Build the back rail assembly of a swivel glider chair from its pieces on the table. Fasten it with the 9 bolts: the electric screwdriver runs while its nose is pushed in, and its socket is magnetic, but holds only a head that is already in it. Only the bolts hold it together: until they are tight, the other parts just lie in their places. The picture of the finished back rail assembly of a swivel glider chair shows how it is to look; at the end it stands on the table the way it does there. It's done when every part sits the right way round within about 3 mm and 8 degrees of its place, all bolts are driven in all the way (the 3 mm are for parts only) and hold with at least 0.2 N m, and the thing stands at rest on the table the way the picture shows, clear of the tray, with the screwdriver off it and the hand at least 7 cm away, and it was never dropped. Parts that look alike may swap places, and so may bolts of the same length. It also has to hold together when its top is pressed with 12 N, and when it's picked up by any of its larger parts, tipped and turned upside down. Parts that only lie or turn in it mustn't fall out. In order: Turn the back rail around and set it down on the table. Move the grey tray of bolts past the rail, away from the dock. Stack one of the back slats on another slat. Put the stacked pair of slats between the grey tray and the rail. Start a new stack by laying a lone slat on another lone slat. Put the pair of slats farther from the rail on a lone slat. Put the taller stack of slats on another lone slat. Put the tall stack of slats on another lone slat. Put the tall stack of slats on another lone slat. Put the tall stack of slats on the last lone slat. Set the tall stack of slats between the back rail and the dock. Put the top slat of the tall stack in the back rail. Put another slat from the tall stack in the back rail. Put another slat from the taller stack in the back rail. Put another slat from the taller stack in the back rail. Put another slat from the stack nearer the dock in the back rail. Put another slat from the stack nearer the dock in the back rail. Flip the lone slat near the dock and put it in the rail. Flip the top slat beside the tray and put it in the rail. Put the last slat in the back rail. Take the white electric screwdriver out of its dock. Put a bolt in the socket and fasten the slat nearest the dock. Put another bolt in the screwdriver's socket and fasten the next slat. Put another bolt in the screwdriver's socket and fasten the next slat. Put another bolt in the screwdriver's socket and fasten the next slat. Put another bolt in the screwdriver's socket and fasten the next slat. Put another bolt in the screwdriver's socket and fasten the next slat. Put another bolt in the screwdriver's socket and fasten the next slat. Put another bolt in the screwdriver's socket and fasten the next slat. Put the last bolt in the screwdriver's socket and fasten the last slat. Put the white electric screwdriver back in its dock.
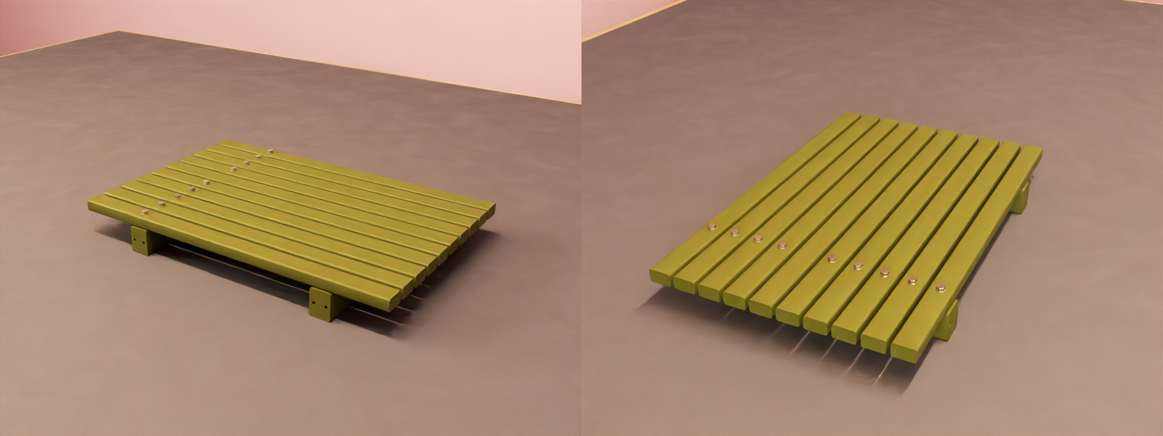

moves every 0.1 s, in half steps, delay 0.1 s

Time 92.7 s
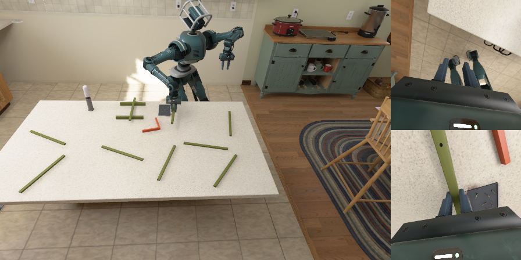C539 R471769631502600500400502498017e421697684 L573717719501600500402501478034e603663787

R472498512502446500500
R472498512502446500500
R471498514500446500500
R473498514500448500500
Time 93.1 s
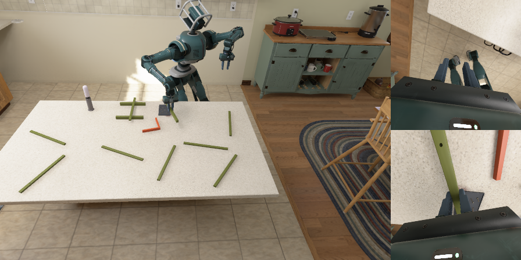C539 R465768633502600502410502457017e417696688 L573717719501600500402501478034e603663787

R474498512500448500500e481502519
R472498512500446500500
R472496512500446500500
R472496512500446500500
